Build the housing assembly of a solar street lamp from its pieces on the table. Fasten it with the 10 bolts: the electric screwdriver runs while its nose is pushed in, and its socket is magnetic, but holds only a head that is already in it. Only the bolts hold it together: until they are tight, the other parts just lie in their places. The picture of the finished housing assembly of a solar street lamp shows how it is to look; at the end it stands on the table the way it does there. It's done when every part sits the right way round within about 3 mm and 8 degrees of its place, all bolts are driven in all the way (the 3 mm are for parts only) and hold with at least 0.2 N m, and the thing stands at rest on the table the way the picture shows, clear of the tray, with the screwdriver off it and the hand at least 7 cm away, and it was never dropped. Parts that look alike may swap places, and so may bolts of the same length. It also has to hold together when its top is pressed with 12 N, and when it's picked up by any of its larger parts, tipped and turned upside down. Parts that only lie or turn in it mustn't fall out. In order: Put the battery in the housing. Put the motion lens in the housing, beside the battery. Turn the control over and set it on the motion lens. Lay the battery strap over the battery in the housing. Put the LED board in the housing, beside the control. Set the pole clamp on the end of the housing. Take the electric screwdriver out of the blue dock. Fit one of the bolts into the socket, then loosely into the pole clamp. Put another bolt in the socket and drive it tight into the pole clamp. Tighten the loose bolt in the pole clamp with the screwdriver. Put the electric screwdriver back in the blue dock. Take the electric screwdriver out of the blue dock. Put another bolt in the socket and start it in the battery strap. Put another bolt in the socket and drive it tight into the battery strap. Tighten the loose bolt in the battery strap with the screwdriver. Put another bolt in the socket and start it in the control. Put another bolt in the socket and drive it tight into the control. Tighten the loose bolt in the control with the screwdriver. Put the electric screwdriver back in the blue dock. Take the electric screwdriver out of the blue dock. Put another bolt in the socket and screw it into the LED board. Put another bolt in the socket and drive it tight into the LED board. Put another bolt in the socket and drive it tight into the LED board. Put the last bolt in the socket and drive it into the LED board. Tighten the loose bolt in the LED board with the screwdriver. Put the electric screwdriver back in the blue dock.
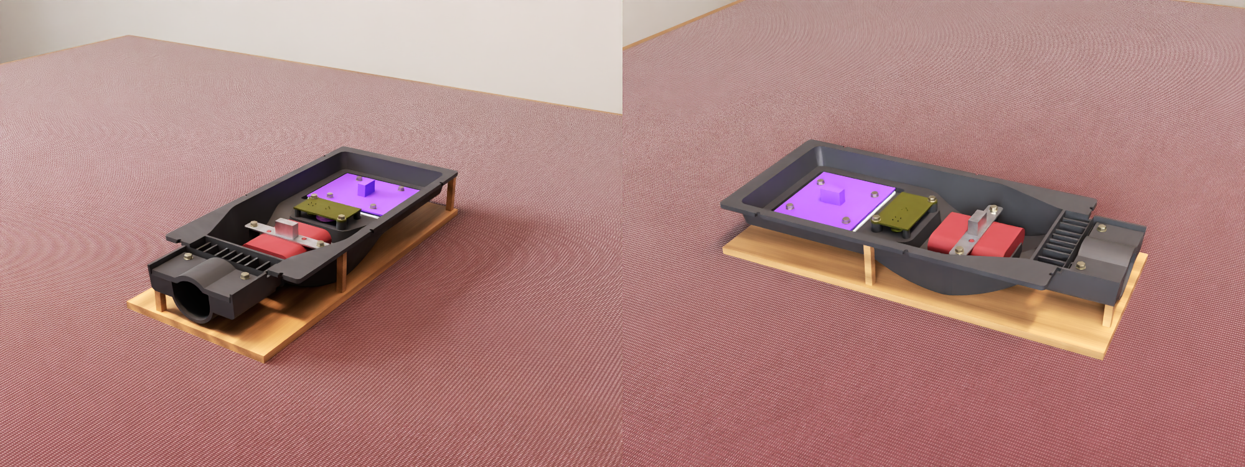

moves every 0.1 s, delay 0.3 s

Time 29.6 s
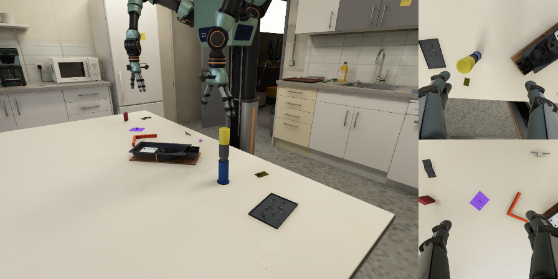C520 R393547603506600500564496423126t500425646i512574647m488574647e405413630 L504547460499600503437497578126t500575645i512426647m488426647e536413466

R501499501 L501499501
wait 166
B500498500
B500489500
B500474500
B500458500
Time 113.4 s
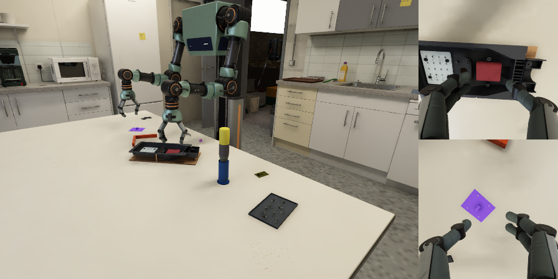C520 R378587603500600494423496436060t500461645i512538647m488539647e438535653 L459593501499600498599501484062t500540645i512461647m488461647e521536552

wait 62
Lt500504501i500496501m500496501
Lt500515503i500485502m500485502
Lt500525502i500473501m500475501
Lt500528499i500472499m500475500
Lt500518498i500483498m500479498
Lt500510498i500490498m500488498
Lt500507498
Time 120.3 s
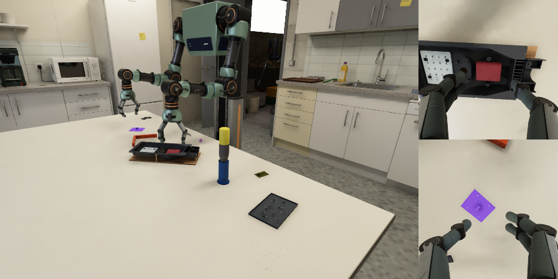C520 R378587603500600494423496436060t500461645i512538647m488539647e438535653 L459593501499600498599501484081t500550648i512452649m488452649e521536552

Lt500504499
Lt500501500
Lt500499500
hold
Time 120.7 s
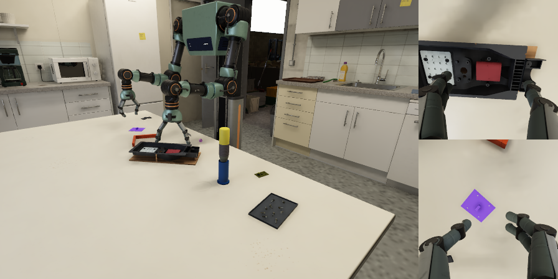C520 R378587603500600494423496436060t500461645i512538647m488539647e438535653 L459593501499600498599501484126t500573646i512428647m488427647e521536552

hold
B498497500
B491488500
B482474500
B473462500
B467454500
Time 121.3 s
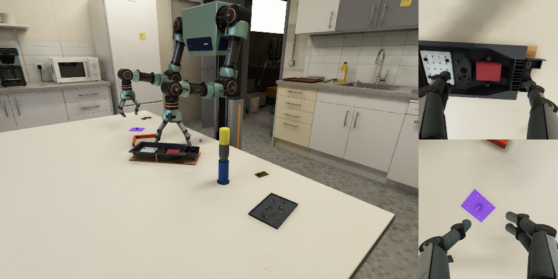C520 R378587603500600494423496436060t500461645i512538647m488539647e438535654 L459593501499600498599501484126t500575645i512426647m488426647e521536552

B466453500
B468454501
B473462501
B481474500
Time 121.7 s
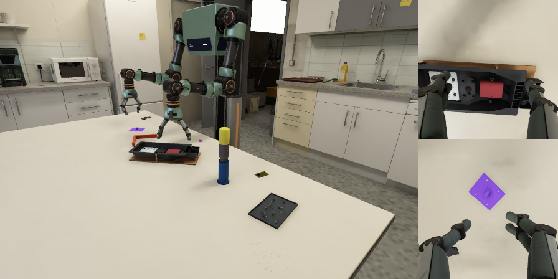C520 R377587620500600494423497436060t500461645i512538647m488539647e437535671 L458593518499600498599501484126t500575645i512426647m488426647e520536569

B492489500
hold
hold
hold
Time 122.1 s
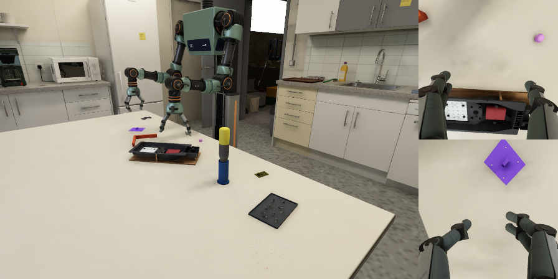C520 R375587640501600493424496436060t500461645i512538647m488539647e436535689 L457592538499600498599500484126t500575645i512426647m488426647e519536588

hold
hold
hold
hold
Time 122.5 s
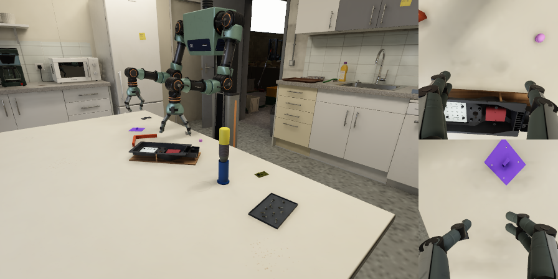C520 R376587638500600494424497436060t500461645i512538647m488539647e436535689 L457593537499600498599500484126t500575645i512426647m488426647e519536588

hold
hold
hold
hold
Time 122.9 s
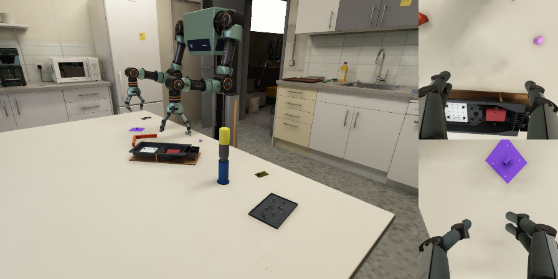C520 R376587640500600494424496436060t500461645i512538647m488539647e436535690 L457593538499600498599500484126t500575645i512426647m488426647e519536589

hold
hold
hold
hold
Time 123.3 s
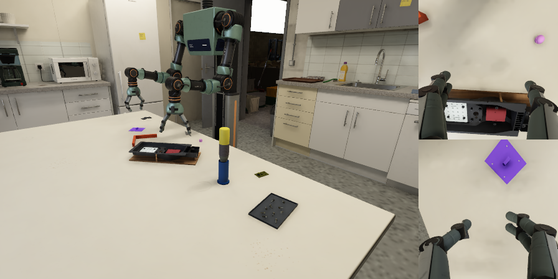C520 R376587639500600494424496436060t500461645i512538647m488539647e436535690 L457593538499600498599501484126t500575645i512426647m488426647e519536589

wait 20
L504500502t500494500i500506500m500505500
L514501507500502500500t500488500i500512500m500512500
L525502513500505500500t500488500i500511500
L535503517500507499500t500491499i500510499m500510499
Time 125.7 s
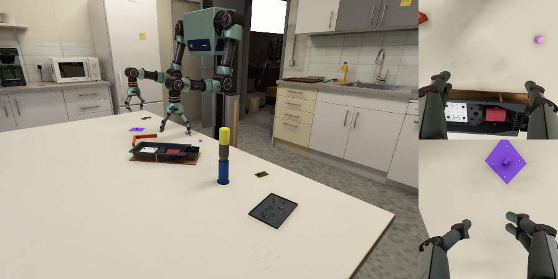C520 R376587639500600494424496436060t500461645i512538647m488539647e436535690 L457593538499600498599501484126t500575645i512426647m488426647e519536589

L540505519501507499500t500493500i500511500m500510500
L541505520501507499500t500495500i500511500m500511500
L541505519501508499500t500495500i500512500m500511500
L541505520501508499500t500494500i500511497m500511499
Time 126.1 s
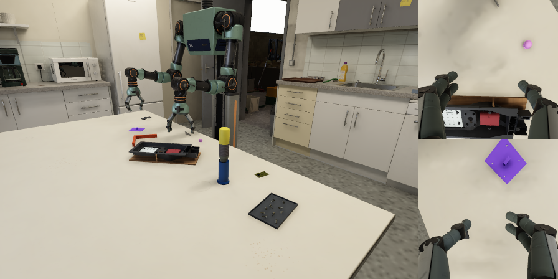C520 R376587639500600494424496436060t500461645i512538647m488539647e436535690 L466594542499600498598500478105t500562646i512440647m488439647e527538593

L538509518501507500500t500492500i500511493m500511494
L528520514500505500500t500492500i500513486m500512489
L515527508500503500500t500491498i500512487m500512486
L506524504t500491494i500511491m500511489
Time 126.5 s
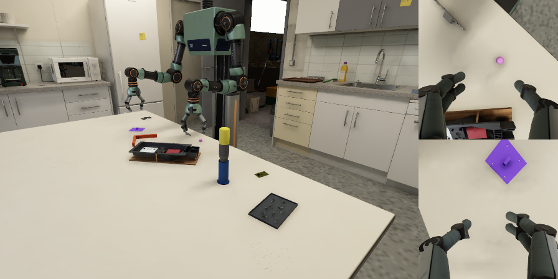C520 R376587639500600494424496436060t500461645i512538647m488539647e436535690 L482596549500600499595499468084t500555646i512454646m488453647e544537598

L501515501t500491491i500503496m500509494
L500507500t500490488i500503499m500502498
Lt500489489i500503500m500504500
Lt500491493
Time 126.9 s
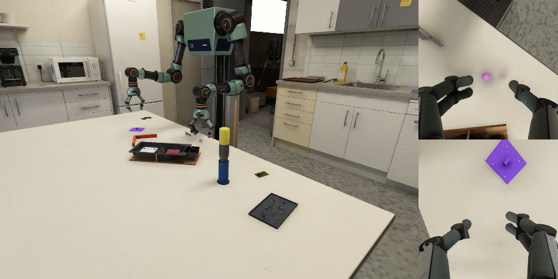C520 R376587639500600494424496436060t500461645i512538647m488539647e436535690 L490604553500600499593500463060t500545645i512469633m488467634e552535601

Lt500493497
Lt500503504i500503499m500502499
Lt500499502i500507498m500506498
Lt500497499i500501500m500499500
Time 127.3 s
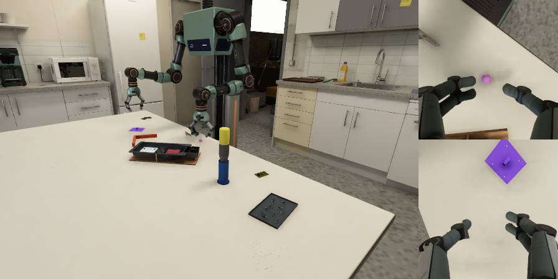C520 R376587639500600494424496436060t500461645i512538647m488539647e436535690 L490607553500600499593500463039t500530630i512474631m488474631e551535602

Lt500496497
Li500497501m500497501
hold
hold
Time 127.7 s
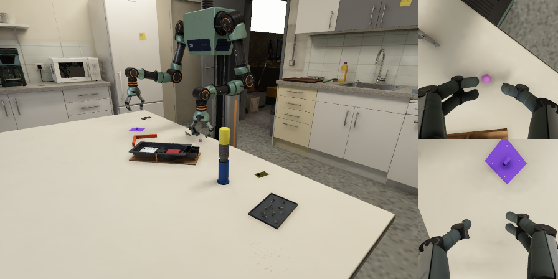C520 R376587639500600494424496436060t500461645i512538647m488539647e436535690 L490607553500600499593499463035t500530632i512478630m488478630e551535602

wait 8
L501500500
L500506500
L500514500500500499500
L500516501
L500514501
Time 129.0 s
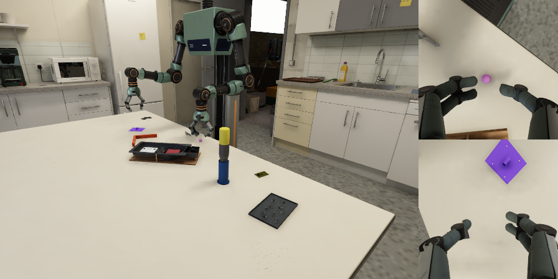C520 R376587639500600494424496436060t500461645i512538647m488539647e436535690 L490607553500600499593499463034t500526629i512476630m488475631e552535602

L500508501
hold
hold
Lt500497500i500502500m500503500
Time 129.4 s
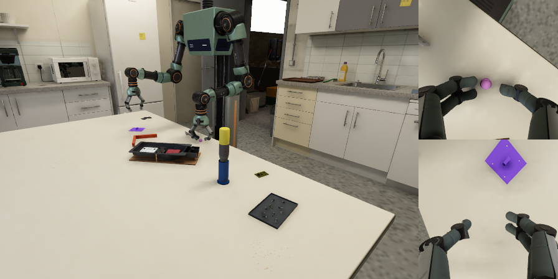C520 R376587639500600494424496436060t500461645i512538647m488539647e436535690 L490613553501600500593499463034t500526629i512475630m488475631e549536602

Lt500494500i500505500m500505500
Lm500505500
Li500505500m500505500
Lt500498500i500505500m500505500
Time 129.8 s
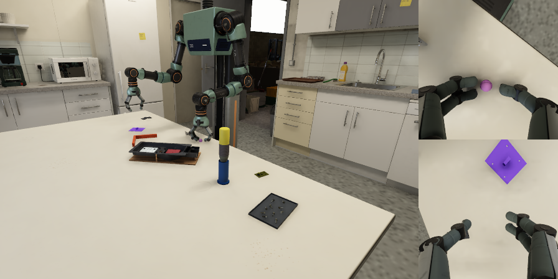C520 R376587639500600494424496436060t500461645i512538647m488539647e436535690 L490614553501600500593499463031t500525629i512476630m488476631e549536602

Lt500498500i500505500m500505500
Lt500497500i500505500m500505500
Lt500497500i500505500m500505500
Lt500496500i500505500m500505500
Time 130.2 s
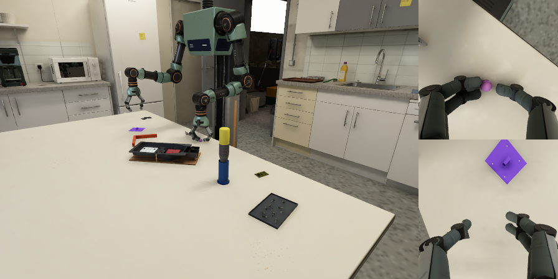C520 R376587639500600494424496436060t500461645i512538647m488539647e436535690 L490614553501600500593499463021t500520629i512482630m488482631e549536602

Lt500496500i500505500m500505500
Lt500496500i500505500m500505500
Lt500501500i500502500m500505500
Lt500499499i500501499m500501499
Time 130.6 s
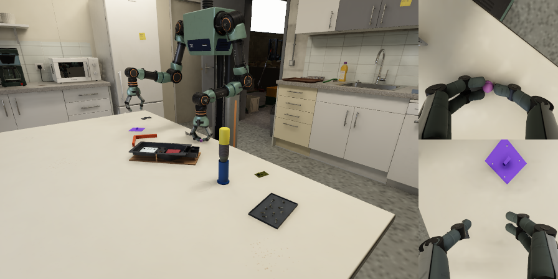C520 R376587639500600494424496436060t500461645i512538647m488539647e436535690 L490614553501600500593499463011t500516630i512488631m488488631e549536602

L501500500t500497498i500502498m500502498
Lt500496497
Lt500495498i500503499m500503498
Lm500504498
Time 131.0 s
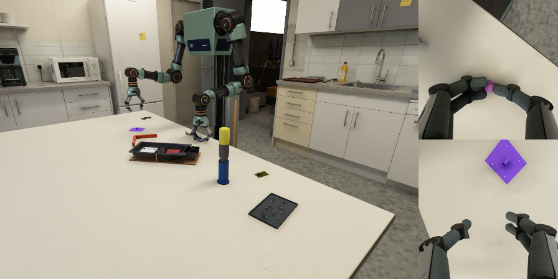C520 R376587639500600494424496436060t500461645i512538647m488539647e436535690 L490614553501600500593499463008t500516630i512490631m488490631e549536602

Li500504498
hold
hold
hold
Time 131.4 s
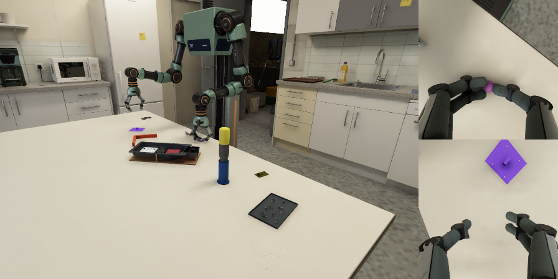C520 R376587639500600494424496436060t500461645i512538647m488539647e436535690 L490614553501600500593499463008t500515629i512490631m488490631e549536602

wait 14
Rt500498501i500501501m500501501
Rt500489503i500510502m500510502
Rt500477503i500518502m500520502
Rt500473501i500529500m500530500
Rt500478498i500526498m500522498 Lt500496498
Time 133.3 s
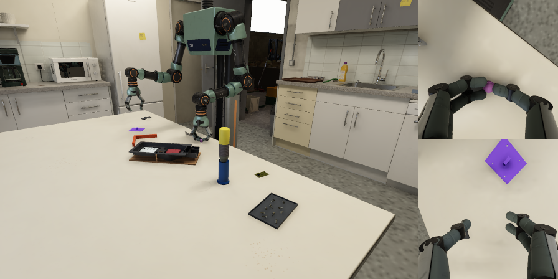C520 R376587639500600494424496436063t500460646i512540647m488540647e436535690 L490614553501600500593499463008t500515630i512490631m488490631e549536602

Rm500516497
Rt500491497
Rt500494498
Rt500497499
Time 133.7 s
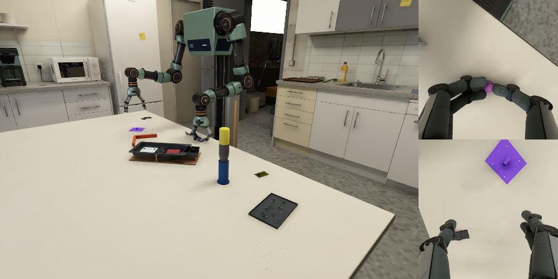C520 R376587639500600494424496436121t500431647i512570648m488568648e436535690 L490614553501600500593499463008t500515630i512490631m488490631e549536602

hold
hold
Ri500501500
hold
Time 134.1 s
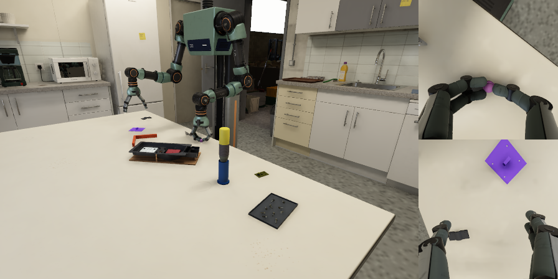C520 R376587639500600494424496436126t500425645i512573647m488574647e436535690 L490614553501600500593499463008t500515630i512490631m488490631e549536602

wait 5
L500498500
L500492500
L500483500
L501472501
L501464503501501501500
L497462508505503502500
L491468513509506503500
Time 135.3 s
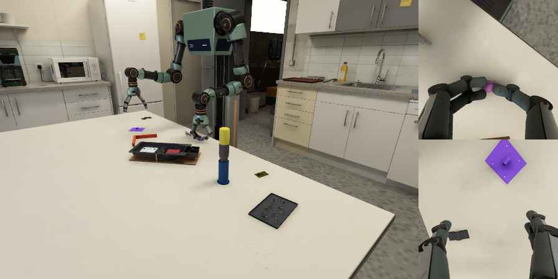C520 R376587639500600494424496436126t500425645i512574647m488574647e436535690 L490611553501600499593499463008t500515630i512490631m488490631e550536602

L485486518512509505500
L482502522514511507500
L482510524515512509500
L482509524515511510500
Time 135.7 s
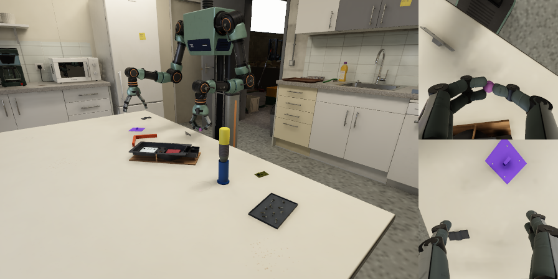C520 R376587639500600494424496436126t500425645i512574647m488574647e436535690 L489598555499600503592502461008t500515630i512490631m488490631e552535600

L483507523514510510500
L482505523514510511500
L482502521514509511500
L482500521514509512500
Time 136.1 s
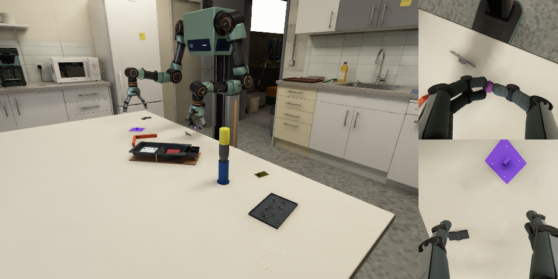C520 R376587639500600494424496436126t500425645i512574647m488574647e436535690 L480599566490596526582522448008t500515630i512490631m488490631e548536599

L481498520513508513500
L481496520513507514500
L481494520513506515500
L481492519513506515500
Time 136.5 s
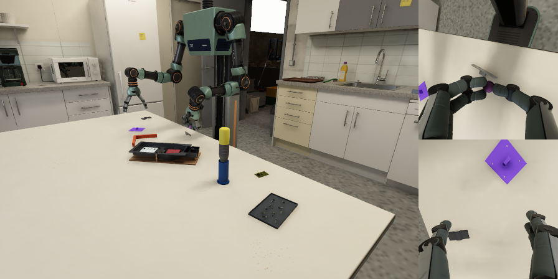C520 R376587639500600494424496436126t500425645i512574647m488574647e436535690 L472600576481587546570545444008t500515630i512490631m488490631e544537597

L481491516512505515500
L480490514512504516500
L481489513512503516500
L482487512511502516500
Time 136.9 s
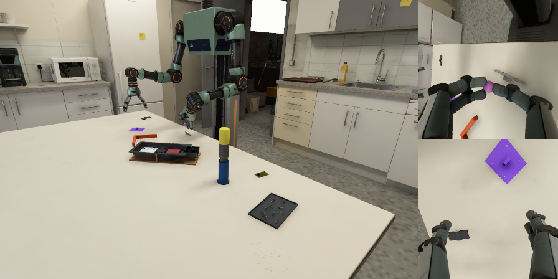C520 R376587639500600494424496436126t500425645i512574647m488574647e436535690 L464598584470571563553568449008t500515630i512490631m488490631e541537595

L482485510511501517500
L481483507511500518500
L480482504510498518500
L481482503510497517500
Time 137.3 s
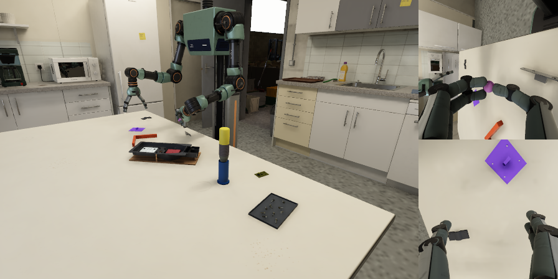C520 R376587639500600494424496436126t500425645i512574647m488574647e436535690 L456593590461554574536583458008t500515630i512490631m488490631e537538594

L481482501510496517500
L482483500509496517500
L484484498508495516500i500505498
L487486497506495513500
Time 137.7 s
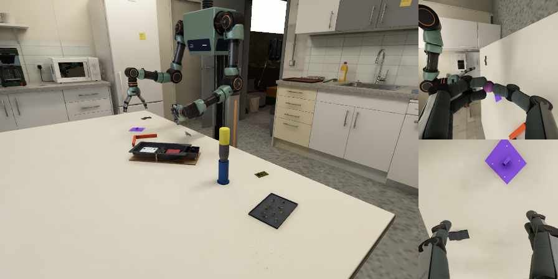C520 R376587639500600494424496436126t500425645i512574647m488574647e436535690 L446585593448528581512596474008t500515630i512490631m488490631e533538592

L491490497505495510500
L495494498503497506500
L498497500502498503500
hold
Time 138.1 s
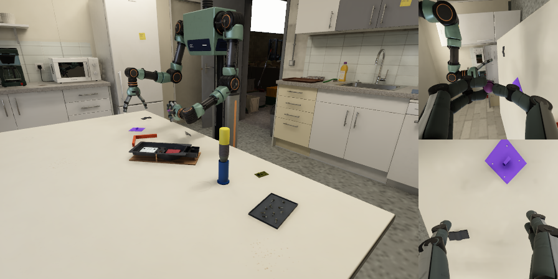C520 R376587639500600494424496436126t500425645i512574647m488574647e436535690 L439578592440508579494599485007t500515630i512490631m488491631e529538590

L501499501
hold
hold
hold
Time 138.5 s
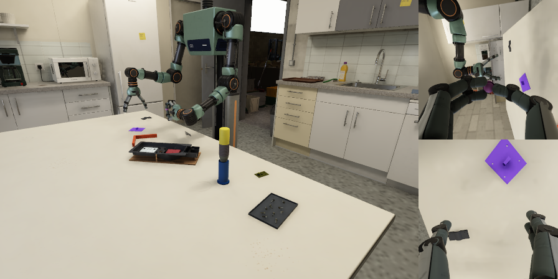C520 R376587639500600494424496436126t500425645i512574647m488574647e436535690 L436576591436500577487598489007t500515630i512490631m488491631e528537590

Li500505497 B500502500
B500508500
B501517500
B501526500
B501534500
B502542499
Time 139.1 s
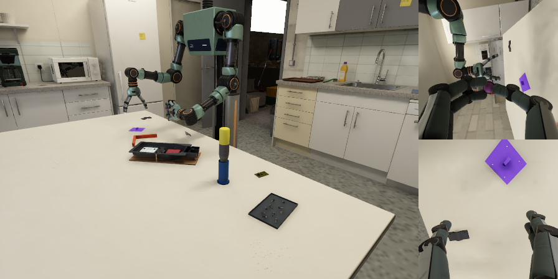C520 R376587639501600494424496436126t500425645i512574647m488574647e436535689 L436576591436501577487598488007t500515630i512490631m488491631e528537589

B502549499
B502554500
B502561500
B503566499
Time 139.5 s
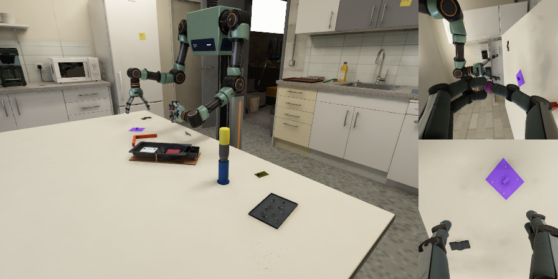C520 R384587628501600494423496436126t500425645i512574647m488574647e444535678 L444576580436500577487598488007t500515630i512490631m488491631e536537578

B503569499
B503572500
B503574500
B503577499
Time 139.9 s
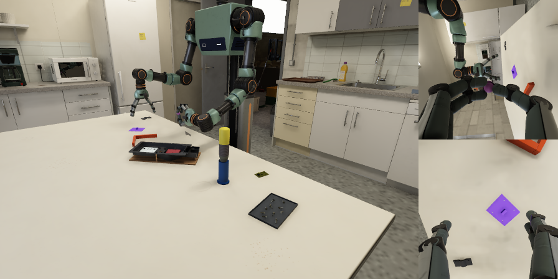C520 R398587609501600494423496436126t500425645i512574647m488574647e459535659 L458576561436501577487598488007t500515630i512490631m488491631e550537559

B503575499
B503574499
B503573500
B503568500
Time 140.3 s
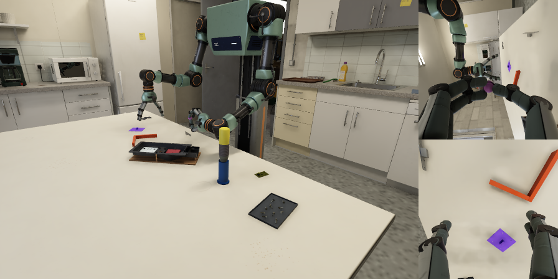C520 R414587588501600494423496436126t500425645i512574647m488574647e477535635 L474576540436500577487598489007t500515630i512490631m488491631e568537535

B503566500
B503559499
B502553499
B502546500
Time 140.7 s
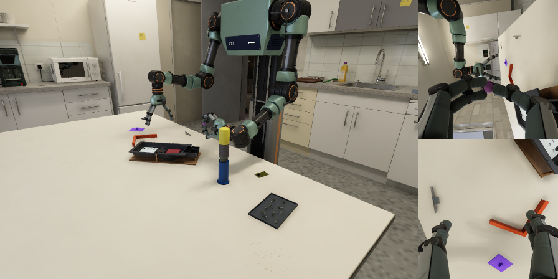C520 R434587561500600494423496436126t500425645i512574647m488574647e494535611 L494576512436500577487598489007t500515630i512490631m488491631e586537511

B501540500
B501531500
B501524500
B501514500
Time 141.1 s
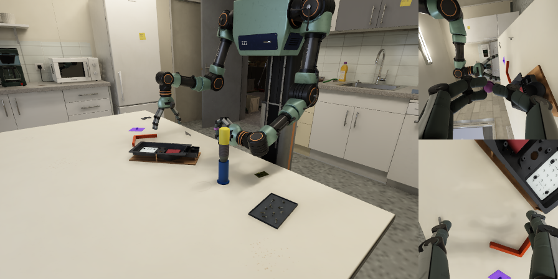C520 R447587542500600494423496436126t500425645i512574647m488574647e508535593 L507576494436500577487598489007t500515630i512490631m488491631e599537492

B500506500
hold
Lm500502499
hold
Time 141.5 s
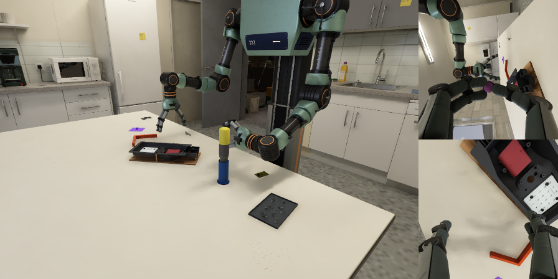C520 R454587534500600494423496436126t500425645i512574647m488574647e514535584 L514576485436500577486598489007t500515630i512490631m488491631e605537484

hold
hold
hold
hold
